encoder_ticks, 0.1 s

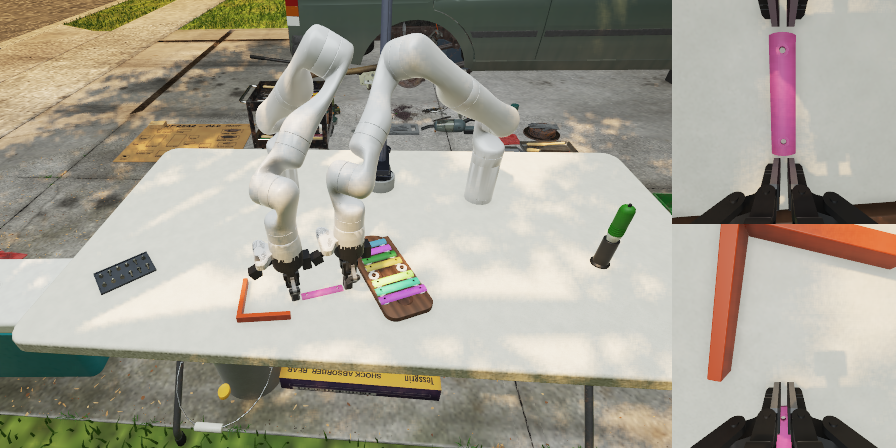R joints 37 51 42 98 -46 50 -44, 539 -220 27, -1 4 -100, -94 -33 0, 6. L joints 56 56 25 75 -27 53 -135, 491 -86 26, 1 -3 -100, -94 -33 0, 7. Camera 1209 -29 790, -78 -9 -62, -9 100 -3
2470,2631,2526,3163,1524,2617,1546,6,2685,2687,2332,2896,1740,2654,516,7

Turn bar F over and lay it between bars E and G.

2476,2630,2526,3165,1523,2615,1541,8,2686,2692,2332,2885,1739,2660,512,8
